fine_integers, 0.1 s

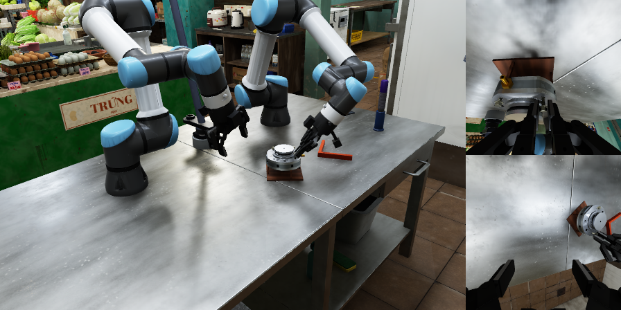R 463 -264 231, -1 34 -94, 1 94 34, 85. L 489 32 109, -46 -39 -80, 64 -77 1, 13. Camera 1184 -959 673, -65 62 -43, 70 71 -4
46314,-26388,23108,-107,-30835,-5431,8500,48936,3198,10853,26175,9330,-8748,1330

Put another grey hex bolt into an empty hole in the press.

46312,-26403,23109,-107,-30836,-5427,8500,48930,3189,10767,26166,9328,-8754,3
